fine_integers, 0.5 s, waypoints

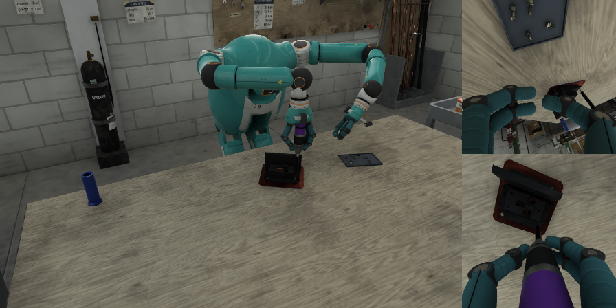R 600 -123 162, -1 4 -100, 21 98 4, 21, tips 0 -20 145, 12 17 145, -12 20 145. L 507 140 92, 0 -62 -79, 83 -44 34, 7, tips 0 12 129, 12 -12 131, -12 -11 130. Base. Camera 1411 -722 664, -81 35 -47, 41 91 -3
60027,-12345,16230,-3344,-31133,-572,2121,0,-2022,14465,1152,1652,14547,-1151,1966,14520,50720,13983,9239,22296,11829,-4104,680,0,1250,12939,1151,-1166,13051,-1152,-1114,13044,0,0,0

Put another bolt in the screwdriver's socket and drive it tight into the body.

60006,-12334,16373,-3351,-31144,-589,638,0,851,13063,1151,-274,13740,-1152,-530,13325,53553,16877,8345,20194,20724,-3177,743,0,1305,12953,1152,-1175,13045,-1152,-1160,13008,2,2,1
